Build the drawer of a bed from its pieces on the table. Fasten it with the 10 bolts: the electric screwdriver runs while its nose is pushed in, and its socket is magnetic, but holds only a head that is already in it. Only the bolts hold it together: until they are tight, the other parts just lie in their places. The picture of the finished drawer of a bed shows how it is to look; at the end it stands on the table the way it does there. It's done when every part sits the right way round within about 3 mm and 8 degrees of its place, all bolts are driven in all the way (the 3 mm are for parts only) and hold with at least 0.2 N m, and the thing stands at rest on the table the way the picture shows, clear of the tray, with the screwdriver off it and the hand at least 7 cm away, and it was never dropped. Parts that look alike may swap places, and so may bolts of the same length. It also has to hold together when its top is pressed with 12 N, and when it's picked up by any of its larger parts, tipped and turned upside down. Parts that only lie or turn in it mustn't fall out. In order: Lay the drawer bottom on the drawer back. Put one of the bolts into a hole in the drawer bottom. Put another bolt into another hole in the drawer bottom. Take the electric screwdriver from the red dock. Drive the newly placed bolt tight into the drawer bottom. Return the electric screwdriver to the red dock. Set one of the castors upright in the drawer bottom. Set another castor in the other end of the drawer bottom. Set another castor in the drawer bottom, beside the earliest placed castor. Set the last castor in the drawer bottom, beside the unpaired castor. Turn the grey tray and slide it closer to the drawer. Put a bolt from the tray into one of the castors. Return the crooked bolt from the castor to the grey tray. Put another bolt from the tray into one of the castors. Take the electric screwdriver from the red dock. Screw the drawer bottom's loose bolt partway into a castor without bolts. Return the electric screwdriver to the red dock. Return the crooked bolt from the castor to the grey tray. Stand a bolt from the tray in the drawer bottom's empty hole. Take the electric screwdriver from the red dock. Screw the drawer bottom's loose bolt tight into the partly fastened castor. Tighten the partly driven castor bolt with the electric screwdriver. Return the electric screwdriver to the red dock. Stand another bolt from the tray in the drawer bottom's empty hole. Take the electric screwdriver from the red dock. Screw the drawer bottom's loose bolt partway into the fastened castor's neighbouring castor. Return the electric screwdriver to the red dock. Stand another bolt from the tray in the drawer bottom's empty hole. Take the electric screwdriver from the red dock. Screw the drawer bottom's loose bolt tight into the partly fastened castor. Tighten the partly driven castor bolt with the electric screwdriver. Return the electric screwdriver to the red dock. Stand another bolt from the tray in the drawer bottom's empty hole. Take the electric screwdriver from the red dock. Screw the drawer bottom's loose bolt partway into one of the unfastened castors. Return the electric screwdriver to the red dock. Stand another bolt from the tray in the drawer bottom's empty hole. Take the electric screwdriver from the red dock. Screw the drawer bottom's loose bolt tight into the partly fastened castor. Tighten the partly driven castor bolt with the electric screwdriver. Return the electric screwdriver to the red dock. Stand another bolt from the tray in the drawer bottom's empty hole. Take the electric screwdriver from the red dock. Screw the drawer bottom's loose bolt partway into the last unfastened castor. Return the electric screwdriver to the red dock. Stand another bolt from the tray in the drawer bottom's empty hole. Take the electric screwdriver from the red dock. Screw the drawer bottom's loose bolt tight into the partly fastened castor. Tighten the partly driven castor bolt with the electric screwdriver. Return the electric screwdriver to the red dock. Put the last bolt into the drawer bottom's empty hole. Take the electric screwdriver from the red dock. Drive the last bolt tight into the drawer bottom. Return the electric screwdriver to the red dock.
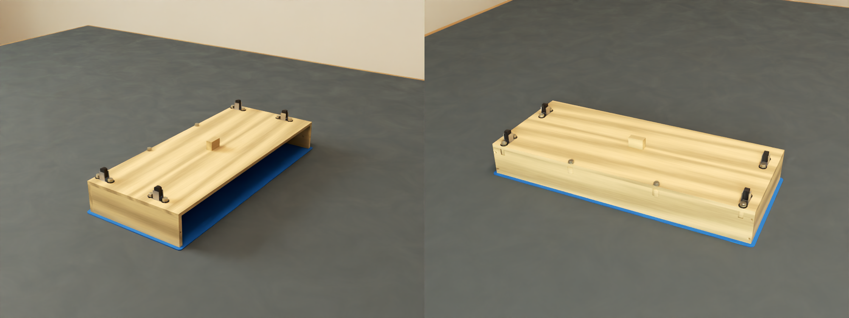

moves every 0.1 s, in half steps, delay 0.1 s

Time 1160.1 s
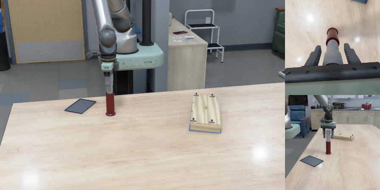C523 R459661646500600500508500600056e442534703

R500500500500500500460
R500500500500500500490
R500500500500500500490
R500500500500500500490
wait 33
R500486500
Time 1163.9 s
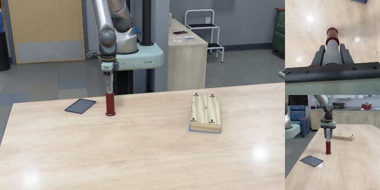C523 R459661646500600501508499600036e442534703

R497466500
R497440500
R497420503e508466550
R500406503
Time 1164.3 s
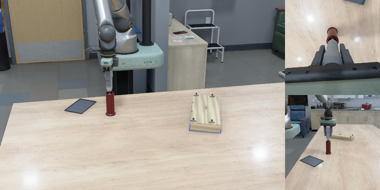C523 R459651646500600500508500600036e444528710

R502402499
R519412495500500500500
R544430490500502500500
R568458485500504500500e524494501
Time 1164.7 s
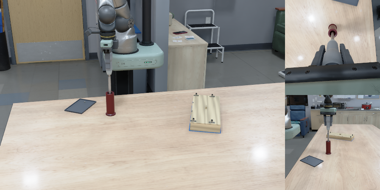C523 R461632645500600500509500600036e450522720

R587486483500504500500
R594506482500506500500
R598514481500506500500
R600516483500506500500e524518454
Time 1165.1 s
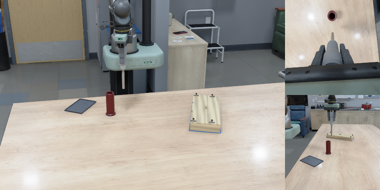C523 R481629642499600500513500599036e456524713

R601516484500506500500
R599516485497506500500
R598516484497506500500
R598516484500506500500e537528451
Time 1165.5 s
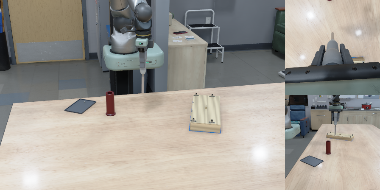C523 R503633638499600500517500598036e464528703

R598518481500506500500
R597518479499506498500
R598518484499506498500
R595520484500504500500
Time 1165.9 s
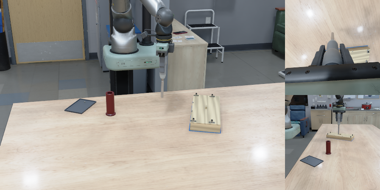C523 R525638634499600500522500598036e474535693

R591522482500504500500e552542460
R581522482499504498500
R569522487499504498500
R552522494
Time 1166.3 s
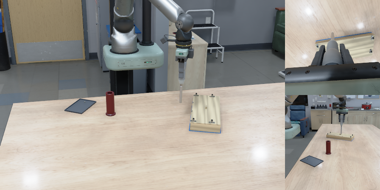C523 R544643631499600500525500597036e486544685

R530524496
R512516498
hold
hold
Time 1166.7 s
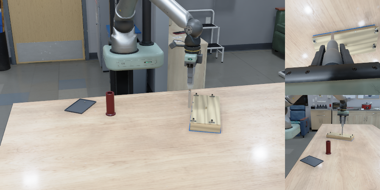C523 R550647630499600500526500597036e489547684

R500498500
hold
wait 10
R507502496
R513508494
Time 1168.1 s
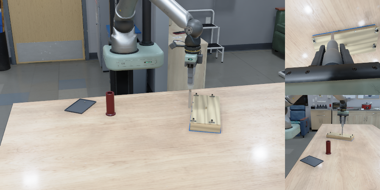C523 R550647630500600500526500597036e490548683

R515510496
R512508498
R506506498
R502504499
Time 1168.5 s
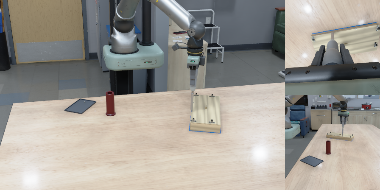C523 R553649629500600500526500597036e492550682

R500502500
hold
R500502500
R500502500500498500500
